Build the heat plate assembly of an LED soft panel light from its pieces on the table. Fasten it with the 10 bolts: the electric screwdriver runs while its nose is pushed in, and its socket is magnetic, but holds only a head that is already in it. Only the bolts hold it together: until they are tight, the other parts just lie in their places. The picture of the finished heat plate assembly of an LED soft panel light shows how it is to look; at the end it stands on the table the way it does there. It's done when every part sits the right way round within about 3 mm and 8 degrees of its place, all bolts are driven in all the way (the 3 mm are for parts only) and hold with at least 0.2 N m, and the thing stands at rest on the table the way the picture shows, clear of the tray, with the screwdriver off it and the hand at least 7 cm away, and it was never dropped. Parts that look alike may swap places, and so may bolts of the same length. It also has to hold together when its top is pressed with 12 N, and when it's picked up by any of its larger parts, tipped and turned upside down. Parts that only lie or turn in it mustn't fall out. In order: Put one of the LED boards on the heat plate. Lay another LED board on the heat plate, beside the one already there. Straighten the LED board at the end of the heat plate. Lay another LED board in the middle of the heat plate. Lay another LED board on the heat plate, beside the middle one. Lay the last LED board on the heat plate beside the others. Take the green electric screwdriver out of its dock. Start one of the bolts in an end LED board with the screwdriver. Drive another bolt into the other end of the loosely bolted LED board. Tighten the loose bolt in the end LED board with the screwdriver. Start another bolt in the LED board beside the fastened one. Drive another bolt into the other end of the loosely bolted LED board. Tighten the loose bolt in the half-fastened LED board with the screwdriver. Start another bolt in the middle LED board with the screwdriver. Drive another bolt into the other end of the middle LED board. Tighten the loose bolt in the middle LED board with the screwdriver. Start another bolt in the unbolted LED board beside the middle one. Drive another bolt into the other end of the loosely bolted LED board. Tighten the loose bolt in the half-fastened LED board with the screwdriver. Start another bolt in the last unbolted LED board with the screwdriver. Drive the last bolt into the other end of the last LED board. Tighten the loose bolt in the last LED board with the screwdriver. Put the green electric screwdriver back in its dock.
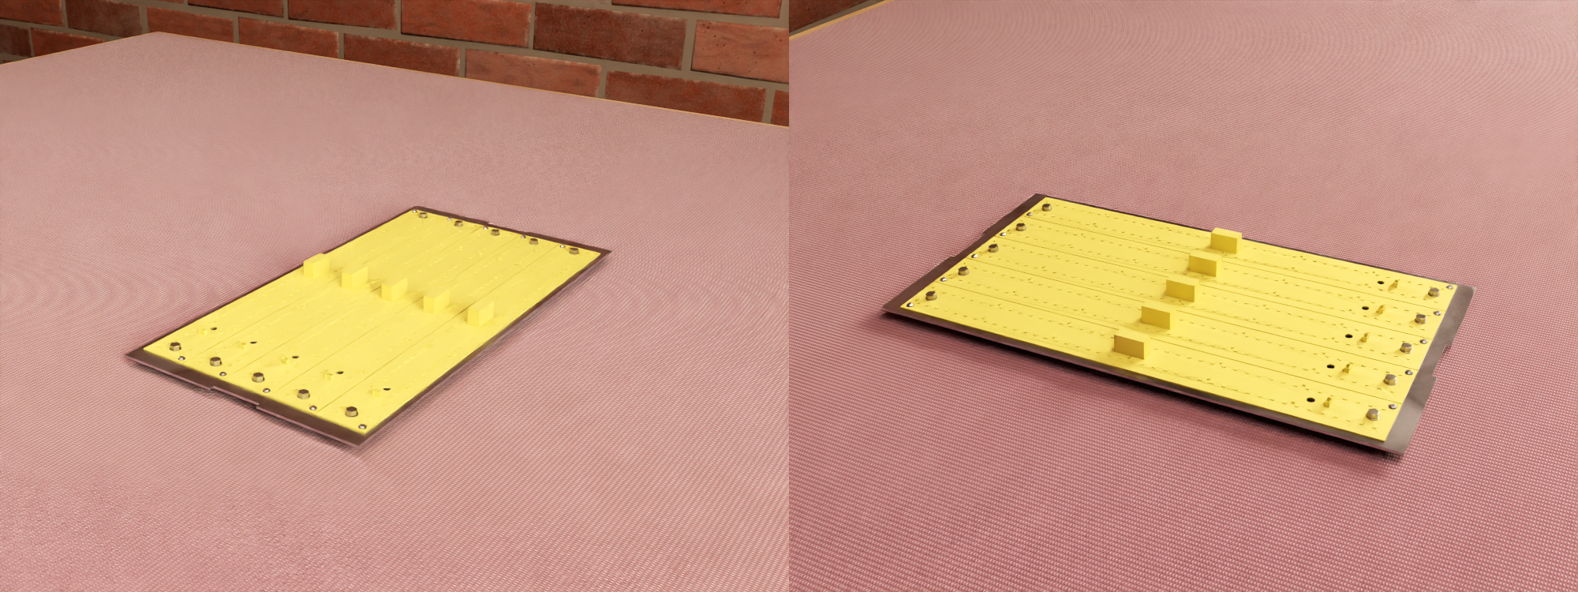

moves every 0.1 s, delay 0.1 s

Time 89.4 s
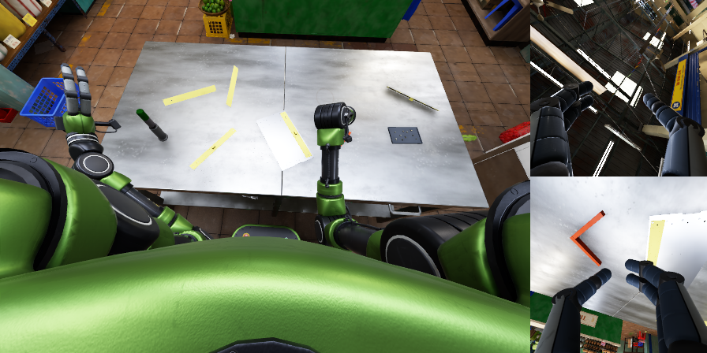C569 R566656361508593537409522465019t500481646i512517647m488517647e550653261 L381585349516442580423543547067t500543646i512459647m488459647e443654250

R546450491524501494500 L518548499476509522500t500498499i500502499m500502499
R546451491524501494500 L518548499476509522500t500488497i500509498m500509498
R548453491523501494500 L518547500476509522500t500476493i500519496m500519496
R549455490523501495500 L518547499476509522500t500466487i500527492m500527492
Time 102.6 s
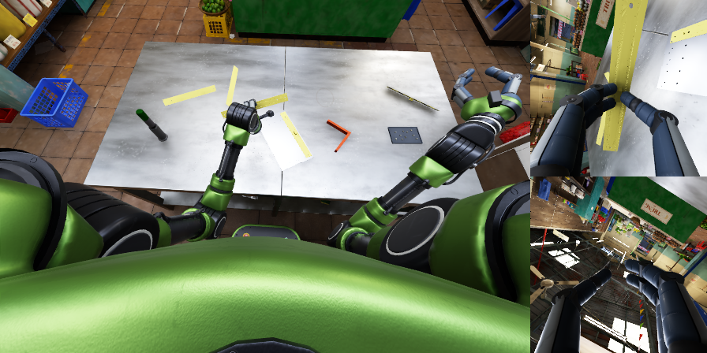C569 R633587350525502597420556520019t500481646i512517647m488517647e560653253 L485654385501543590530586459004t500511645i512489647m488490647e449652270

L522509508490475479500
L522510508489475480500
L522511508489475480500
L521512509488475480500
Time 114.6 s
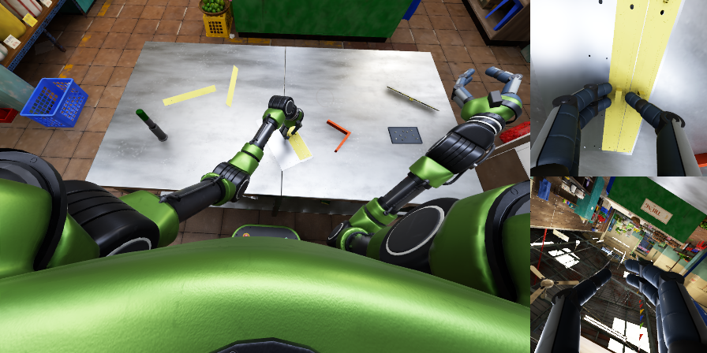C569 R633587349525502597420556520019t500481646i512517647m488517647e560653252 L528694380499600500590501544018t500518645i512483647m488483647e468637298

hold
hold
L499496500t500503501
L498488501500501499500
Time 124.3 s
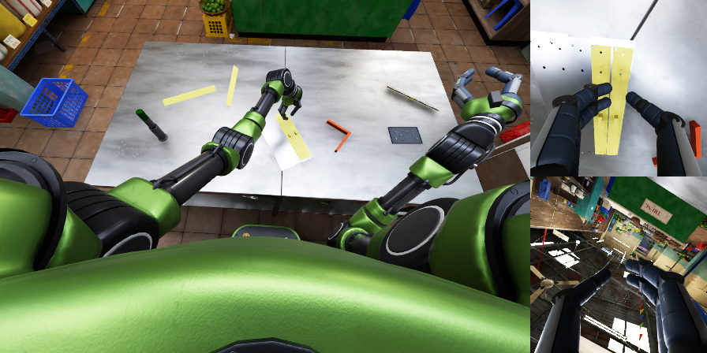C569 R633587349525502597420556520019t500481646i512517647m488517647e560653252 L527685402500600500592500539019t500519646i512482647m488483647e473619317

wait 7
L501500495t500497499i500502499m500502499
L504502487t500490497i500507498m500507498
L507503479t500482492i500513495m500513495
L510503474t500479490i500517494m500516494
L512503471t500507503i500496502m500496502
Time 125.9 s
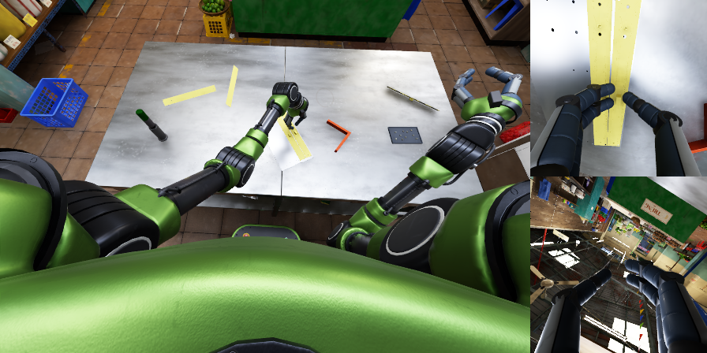C569 R633587349525502597420556520019t500481646i512517647m488517647e560653252 L533688387500600500592500539012t500515645i512486646m488486646e473629307

L505514487
L501512495
L499508498
hold
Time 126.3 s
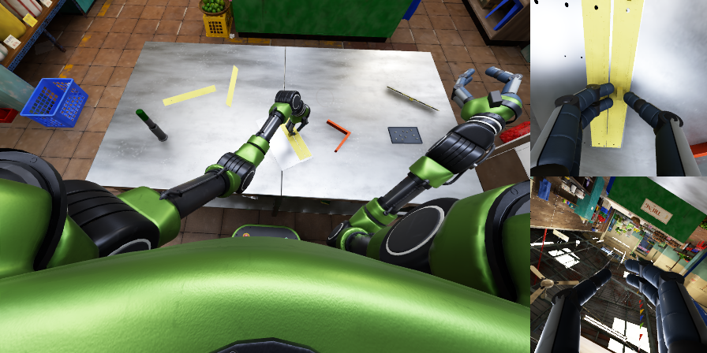C569 R633587349525502597420556520019t500481646i512517647m488517647e560653252 L535692383500600500592500539013t500516645i512485646m488485646e473632303

hold
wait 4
L499500499
L500501499
L500502499
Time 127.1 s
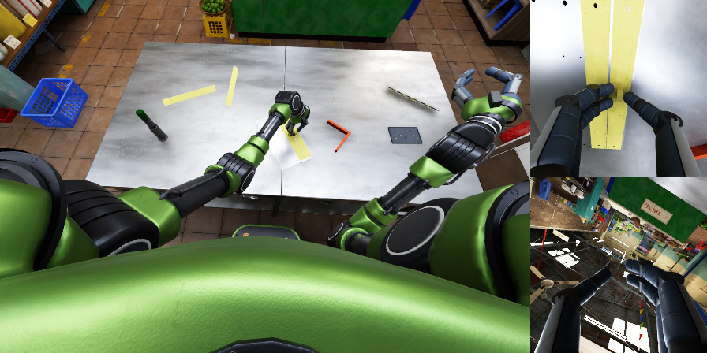C569 R633587349525502597420556520019t500481646i512517647m488517647e560653252 L535693383500600500592500539013t500516645i512485646m488485646e473632303

L501502500
L500502500
L500502499
L499502499
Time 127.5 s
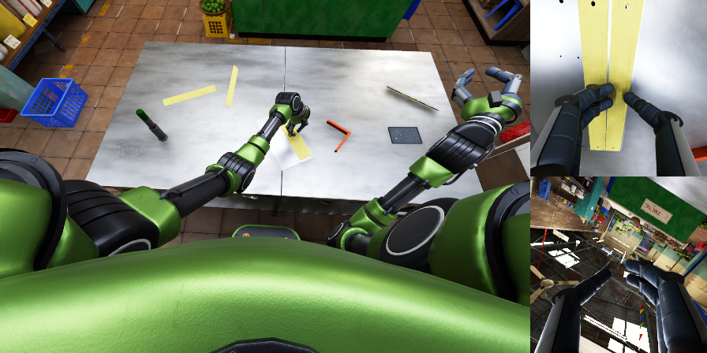C569 R633587349525502597420556520019t500481646i512517647m488517647e560653252 L535694383500600500592500539013t500516645i512485646m488485646e473632303

L499499499
hold
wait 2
Li500500501
hold
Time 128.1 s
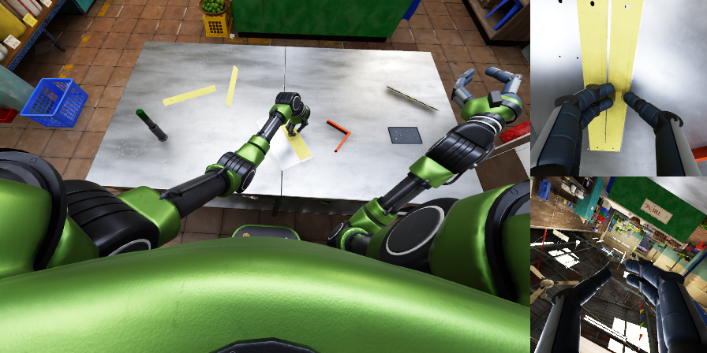C569 R633587349525502597420556520019t500481646i512517647m488517647e560653252 L535694383500600500592500539013t500516645i512485646m488485646e473632303

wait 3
L499499499t500499500i500502500m500501500
Lt500495500i500506500m500504500
hold
Lt500495500i500506500m500504500
Lt500499500i500501499m500504500
L500499499t500501500i500501499m500505500
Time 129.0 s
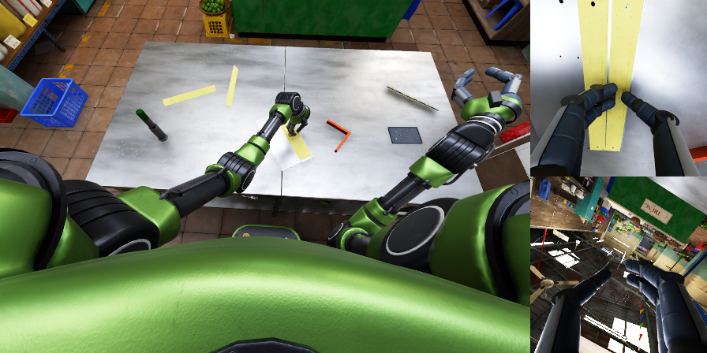C569 R633587349525502597420556520019t500481646i512517647m488517647e560653252 L535694383500600500592500539006t500512646i512490647m488489646e473632303

Lt500497499i500504499m500501500
Lt500496498
Lm500500499
Lt500496499
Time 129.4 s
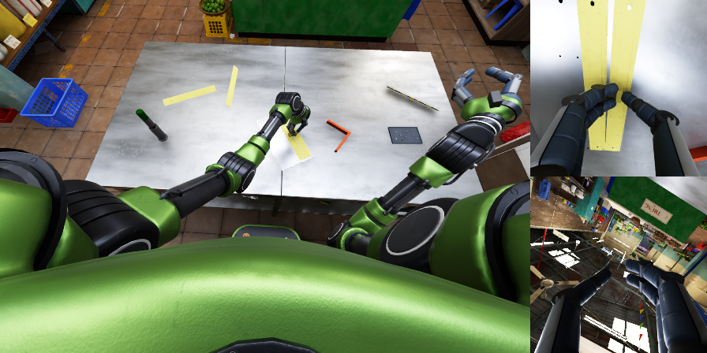C569 R633587349525502597420556520019t500481646i512517647m488517647e560653252 L535694383500600500592500539005t500512646i512491647m488490647e473632303

Lt500497499
Lm500502499
L498499499
L497498498
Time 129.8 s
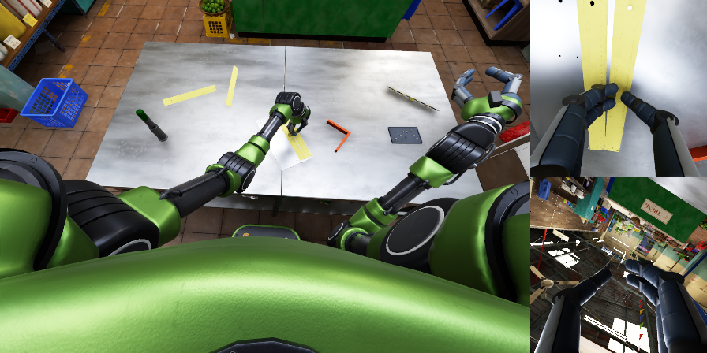C569 R633587349525502597420556520019t500481646i512517647m488517647e560653252 L535694383500600500592500539005t500511646i512491647m488489647e473632303

L496496498500499500500
Lm500501500
Li500502499
hold
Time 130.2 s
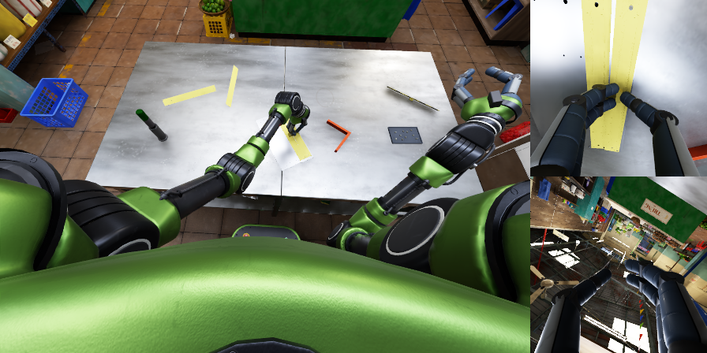C569 R633587349525502597420556520019t500481646i512517647m488517647e560653252 L535693383500600500592500539002t500510645i512492647m488490646e473632303

hold
hold
hold
hold
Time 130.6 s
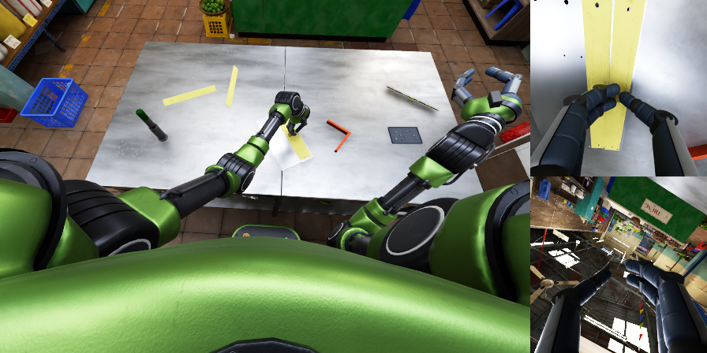C569 R633587349525502597420556520019t500481646i512517647m488517647e560653252 L535693383500600500592500540000t500509645i512493646m488490646e473632303

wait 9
L500500499500499500500
hold
hold
hold
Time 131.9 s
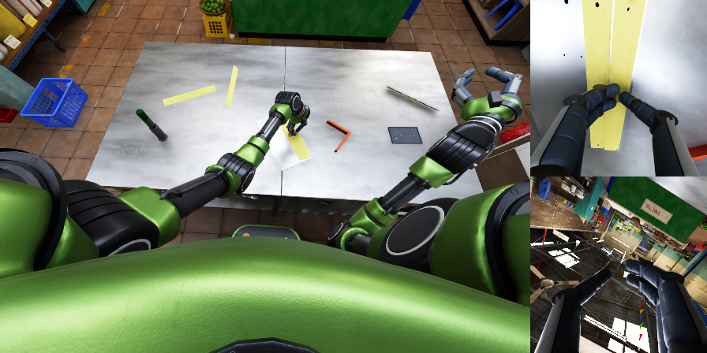C569 R633587349525502597420556520019t500481646i512517647m488517647e560653252 L535693383500600500592500540000t500509645i512493646m488490646e473632303

hold
hold
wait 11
L500499500500499500500
hold
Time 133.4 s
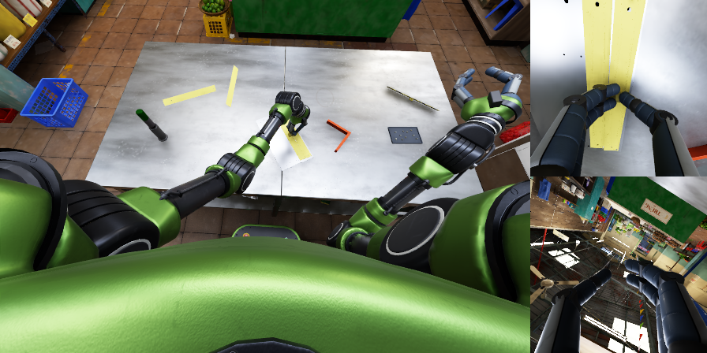C569 R633587349525502597420556520019t500481646i512517647m488517647e560653252 L535693383500600500592500540000t500509645i512493646m488490646e473632303

hold
Lm500501499
hold
hold
hold
hold
Lm500501500
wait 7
L499500499
L499500499501499500500
L499502499t500499500
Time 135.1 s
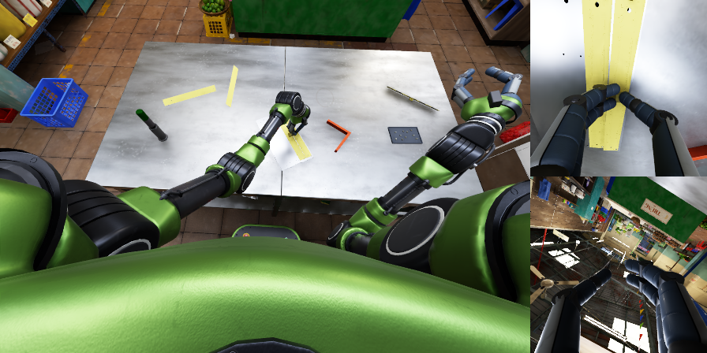C569 R633587349525502597420556520019t500481646i512517647m488517647e560653252 L535693383500600500591500541000t500509645i512493646m488490646e473632303

L499503499
L499504499
L500504499
L500504499
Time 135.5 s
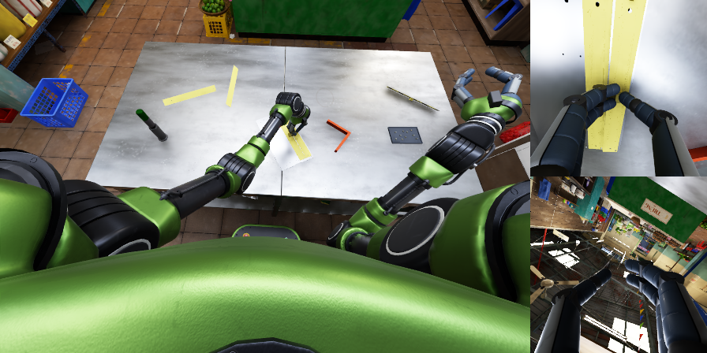C569 R633587349525502597420556520019t500481646i512517647m488517647e560653252 L535693384500600501591500542000t500509645i512493646m488490646e473632303

hold
hold
L499502499
hold
hold
hold
hold
Lm500501500
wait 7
L499500499
L499498500
L499498500500499500500i500499500
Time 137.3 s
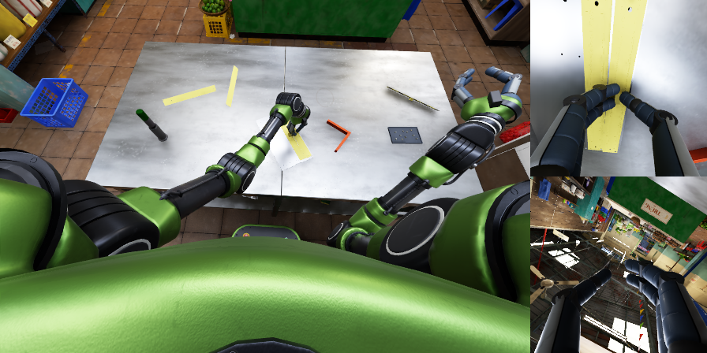C569 R633587350525502597420556520019t500481646i512517647m488517647e560653253 L535694384500600501591500542002t500510645i512493646m488489646e473632303

L499498499500498500500
L499499499
L499501498i500501500m500502499
L498502499
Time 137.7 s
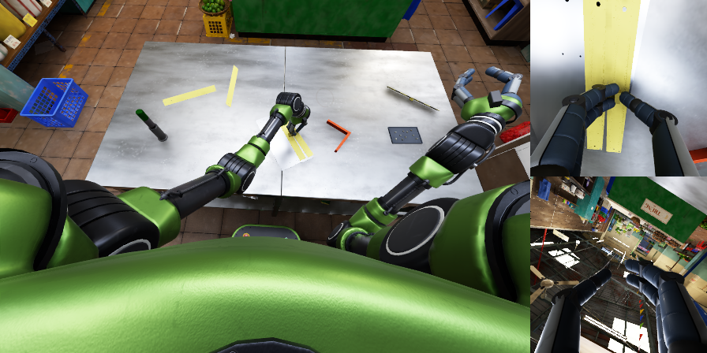C569 R633587349525502597420556520019t500481646i512517647m488517647e560653252 L535693383500600501590500543003t500510645i512492647m488489647e473632302

L498502499
L498502499
hold
Lm500501500
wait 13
L498499500
L498498500500501500500
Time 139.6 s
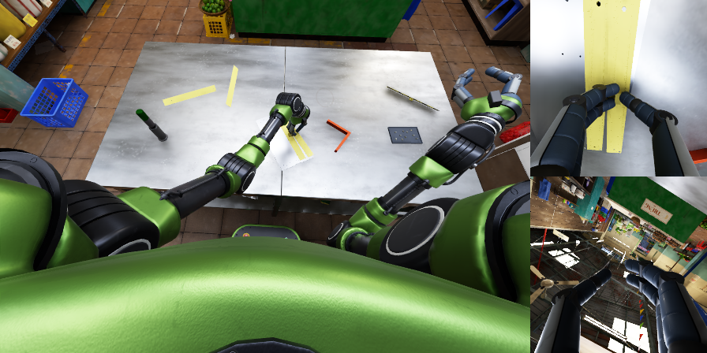C569 R633587350525502597420556520019t500481646i512517647m488517647e560653253 L535694384500600501590500543002t500510645i512493647m488489646e473632303

L498498500500504500500
L499498499500507500500
L499500499
L499501499
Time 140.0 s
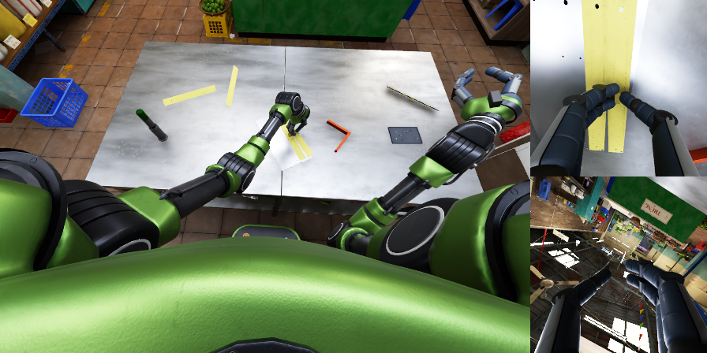C569 R633587349525502597420556520019t500481646i512517647m488517647e560653252 L535693384500600501592500540002t500510645i512492647m488489647e473632303

L499503498i500502499
Lm500502500
hold
L499502499
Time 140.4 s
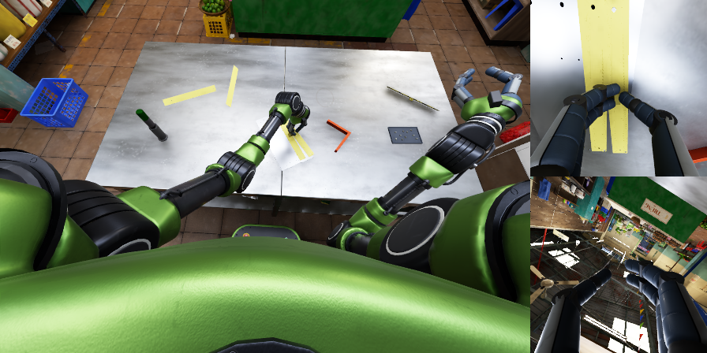C569 R633587349525502597420556520019t500481646i512517647m488517647e560653252 L535694384500600501593500538000t500509645i512494646m488490646e473631304

hold
hold
hold
L499502499
hold
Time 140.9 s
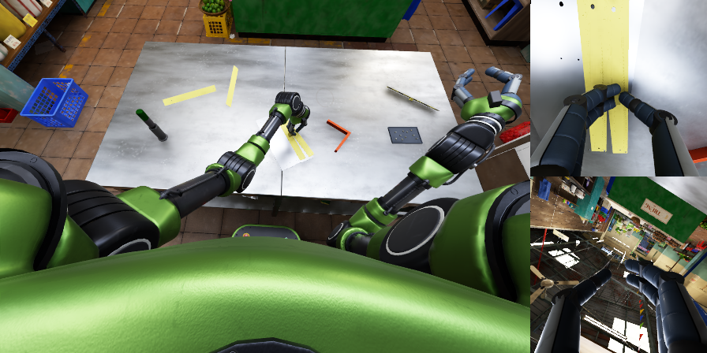C569 R633587350525502597420556520019t500481646i512517647m488517647e560653252 L535694384500600501593500537000t500509645i512494646m488491646e473631304

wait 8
Li500499500
L499501498t500503501i500496501m500497500
Lt500508501i500491501m500494500
Lt500510501i500489501m500492501
Lt500509501i500489501m500492501
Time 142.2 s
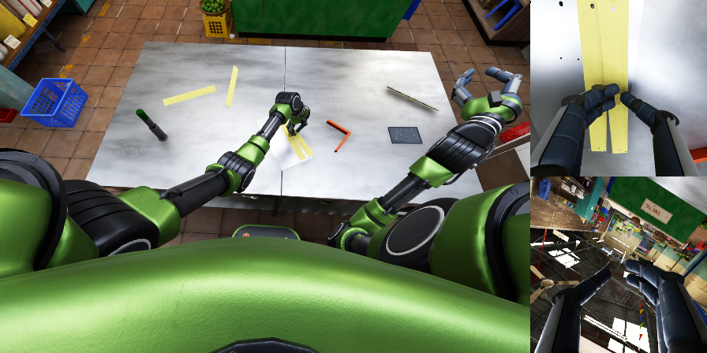C569 R633587350525502597420556520019t500481646i512517647m488517647e560653252 L535694384500600501593500538006t500512645i512491646m488488646e473631304

L499501499t500507501i500491501m500494501
Lt500502500i500495500
Li500496501
L499500499t500499500
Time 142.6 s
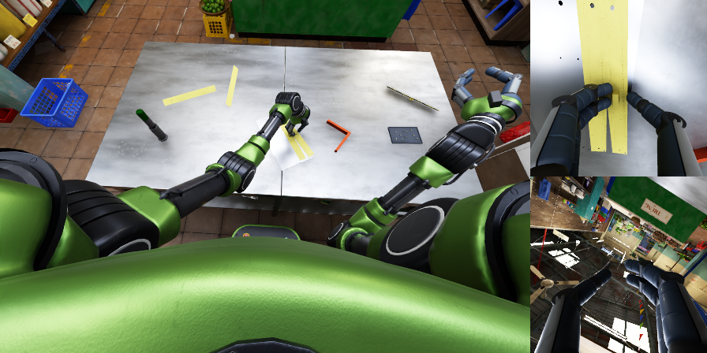C569 R633587349525502597420556520019t500481646i512517647m488517647e560653252 L535694384500600501593500538020t500520646i512482646m488483646e473631304

Lt500499500
L499495500
L498487501
L496481507i500499501
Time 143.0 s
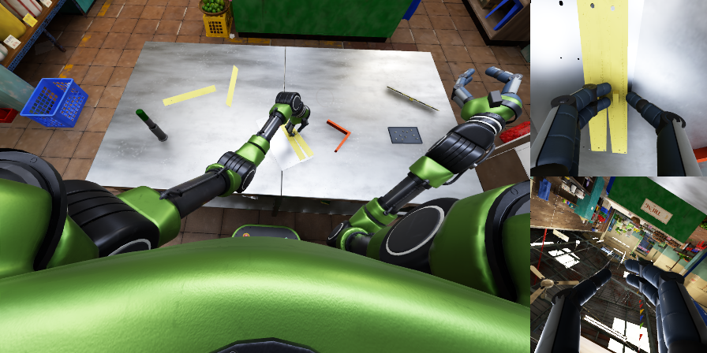C569 R633587349525502597420556520019t500481646i512517647m488517647e560653252 L535693384499600500593500537021t500519646i512481647m488482647e473631303

L492481515i500501500m500501500
L488485522500499500500i500502500
L486490526
L486492528
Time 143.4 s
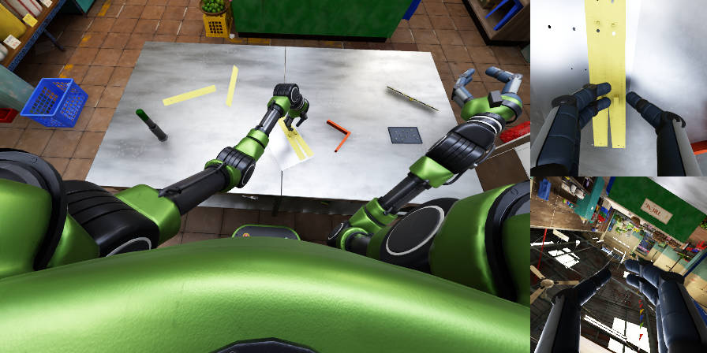C569 R633587349525502597420556520019t500481646i512517647m488517647e560653252 L533688389500600500593500538020t500519646i512481647m488482647e473629306

L485493528500499500500
L487493526
L488493522
L492495516
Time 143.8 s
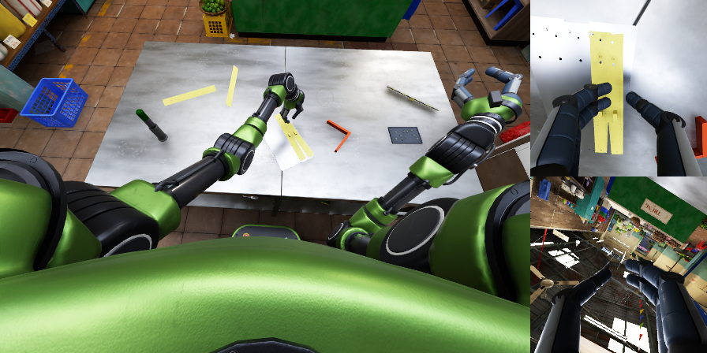C569 R633587349525502597420556520019t500481646i512517647m488517647e560653252 L529686397499600500592501539020t500519646i512482647m488482647e473622314

L495497509
hold
hold
hold
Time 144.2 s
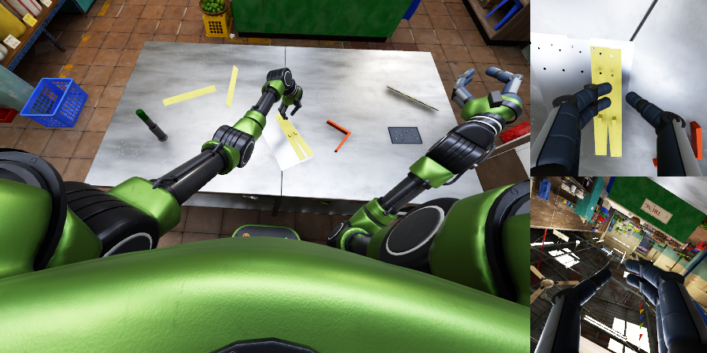C569 R633587349525502597420556520019t500481646i512517647m488517647e560653252 L527685402499600500592500539020t500519646i512482647m488482647e473618318

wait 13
L500499495500499499500t500497499i500503499m500502499
L503501487500498499500t500490496i500508497m500508497
L507504478500497500500t500483493i500514495m500514495
L510506472501496500500t500480490i500516493m500516493
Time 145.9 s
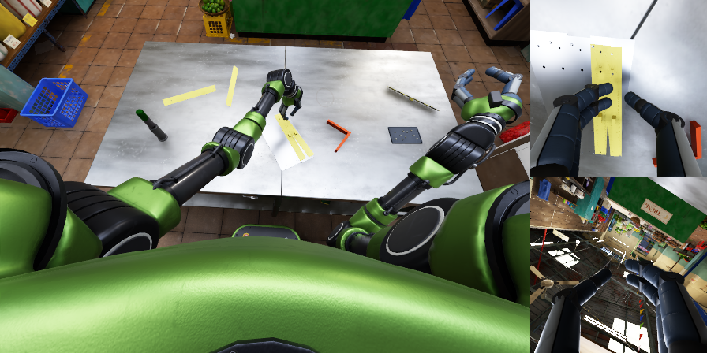C569 R633587349525502597420556520019t500481646i512517647m488517647e560653252 L527685401500600500592500540013t500515644i512485646m488485646e473620316

L512505469501496500500t500488494i500511496m500510496
L512504469500496500500t500513506i500491504m500491504
L512505470500496500500m500490505
L511508472500496500500
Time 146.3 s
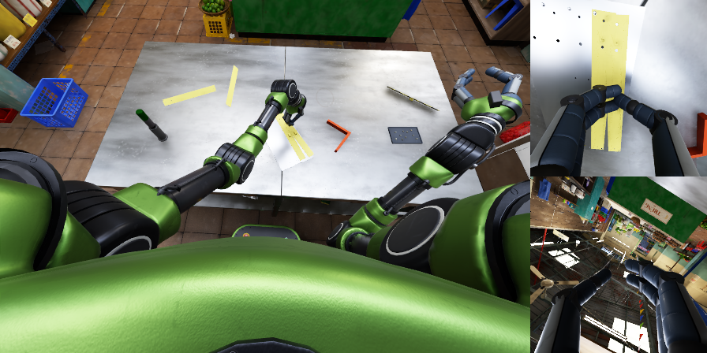C569 R633587349525502597420556520019t500481646i512517647m488517647e560653252 L531687391500600501590500544000t500504640i512494643m488494643e473628308

L509512477500497500500
L505515485500497500500
L501514493
L499509497
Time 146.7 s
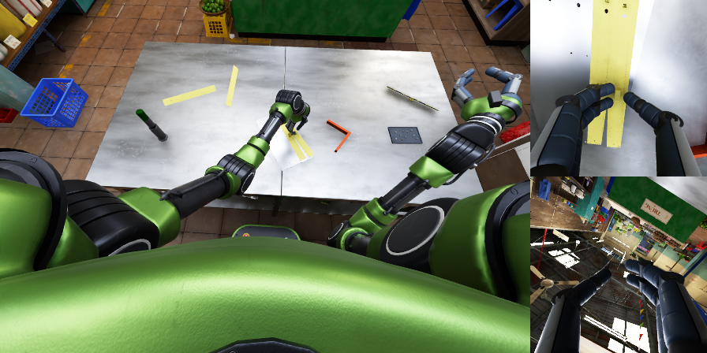C569 R633587349525502597420556520019t500481646i512517647m488517647e560653252 L534691383500600501588500548013t500516645i512486646m488486647e473633302

hold
hold
hold
hold
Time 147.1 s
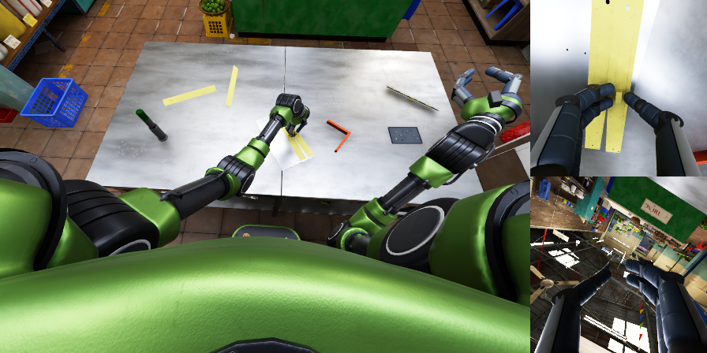C569 R633587349525502597420556520019t500481646i512517647m488517647e560653252 L534693383500600501588500548013t500516645i512486646m488486647e472633301

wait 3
L500500499
L499501499
L499501499
L499501499
L499502499
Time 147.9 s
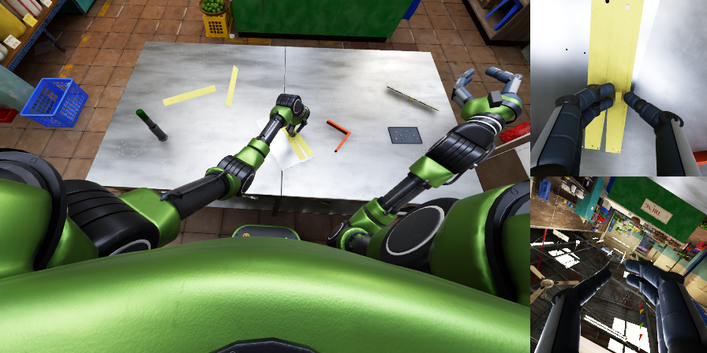C569 R633587349525502597420556520019t500481646i512517647m488517647e560653252 L535694383500600501588500548013t500516645i512486646m488486647e473633301

L499499499
hold
hold
hold
hold
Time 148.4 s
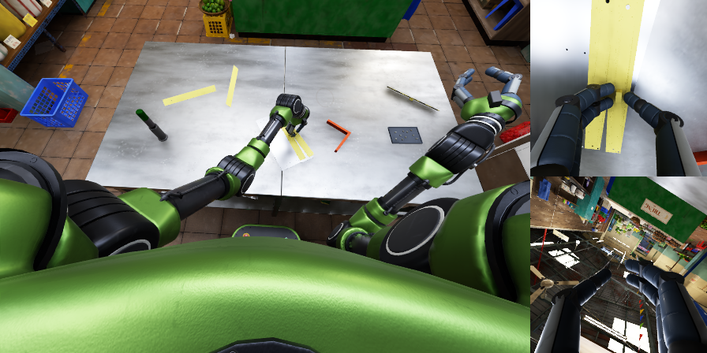C569 R633588350525502597420556520019t500481646i512517647m488517647e560653252 L535694383500600501588500548013t500516645i512486646m488486646e473633301

Lm500499500
hold
hold
hold
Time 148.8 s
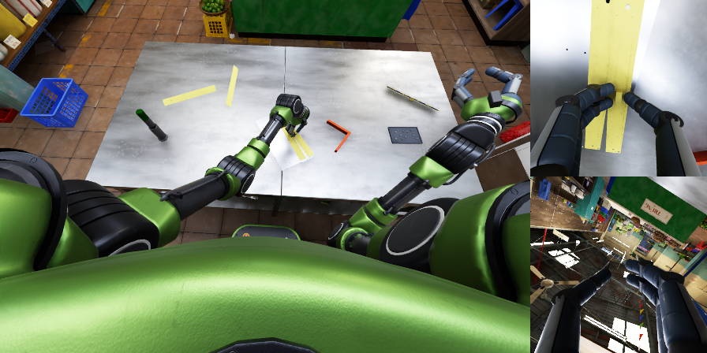C569 R633587349525502597420556520019t500481646i512517647m488517647e560653252 L535694383500600501588500548014t500516645i512486646m488485646e472633301

hold
L499498499t500496500i500504500m500504500
hold
Lt500496500i500505500m500505500
Lt500496500i500505500m500505500
Lt500498500i500505500m500505500
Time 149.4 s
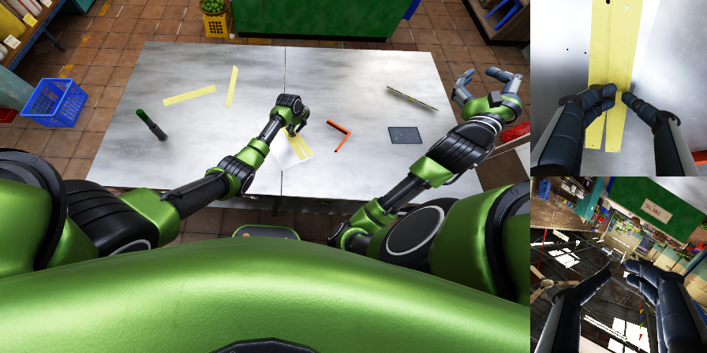C569 R633587349525502597420556520019t500481646i512517647m488517647e560653252 L534693383500600501588500548007t500512645i512489646m488489646e472633301

Li500501499m500501499
Lt500498499
hold
hold
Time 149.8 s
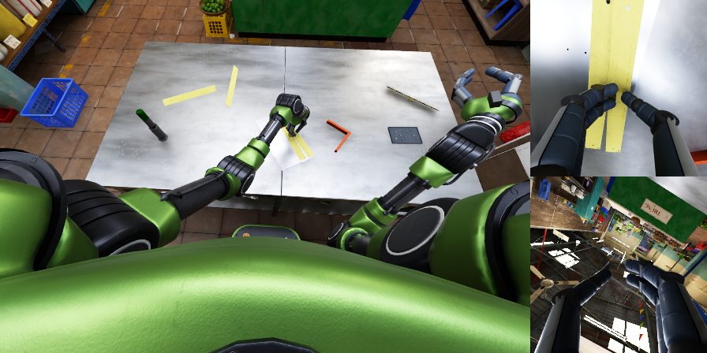C569 R633587349525502597420556520019t500481646i512517647m488517647e560653252 L534693383500600501588500548005t500512646i512490647m488490647e472633301

hold
L499497499500501499500
L499494499500502499500
L499492499500503500500
L500491499500504500500
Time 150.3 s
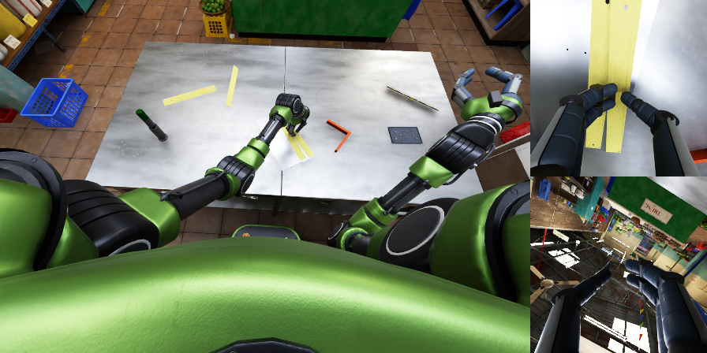C569 R633587349525502597420556520019t500481646i512517647m488517647e560653252 L534693383500600501588500548005t500511645i512490646m488489646e472634301

L500494500500504500500
L500497501500505500500
L499502501500504500500
L499504501500504500500
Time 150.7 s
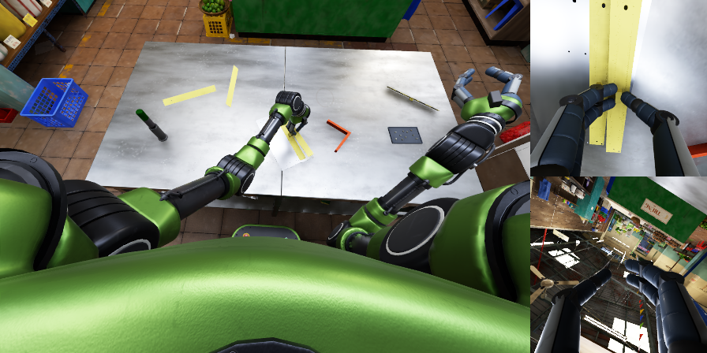C569 R633587349525502597420556520019t500481646i512517647m488517647e560653252 L535691383500600501590500543005t500511645i512490646m488489646e472633302

L499504500
hold
L499500499
hold
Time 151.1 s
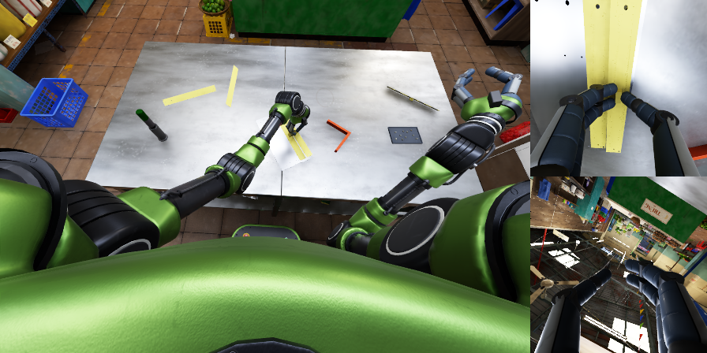C569 R633587349525502597420556520019t500481646i512517647m488517647e560653252 L535692383500600500592500540005t500511645i512490646m488489646e473632303

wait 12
L500499499500501500500
L501499500500502500500
hold
hold
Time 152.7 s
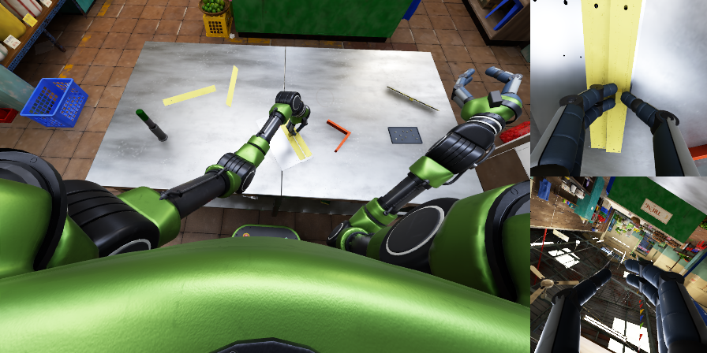C569 R633587349525502597420556520019t500481646i512517647m488517647e560653252 L535693383500600500592500539005t500511645i512490646m488489646e473632303

hold
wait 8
Lm500501500
hold
hold
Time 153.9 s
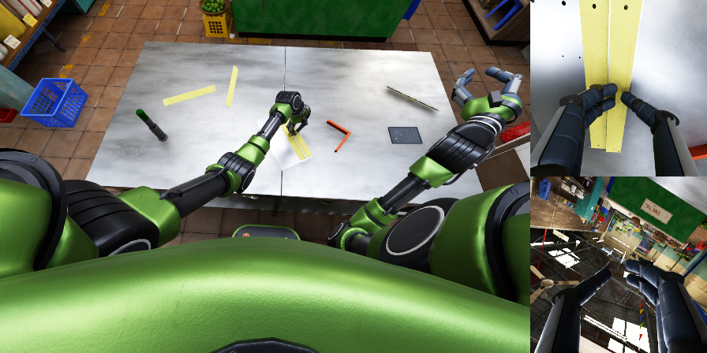C569 R633587349525502597420556520019t500481646i512517647m488517647e560653252 L535693383500600500592500538005t500511645i512490646m488489647e473632303

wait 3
L499500499
L498501499
L498503499
L498503499
